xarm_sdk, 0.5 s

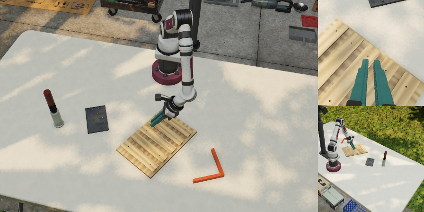R 380 14 72, 11 -56 -82, -99 -11 -6, 10. Camera 1215 227 1241, -62 -14 -77, -23 97 1
arm.set_servo_cartesian([379.5, 14.1, 71.6, -175.7, -34.5, -86.0])
arm.set_gripper_position(106)

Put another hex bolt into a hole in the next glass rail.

arm.set_servo_cartesian([393.0, -70.9, 65.7, -177.6, -13.1, -85.4])
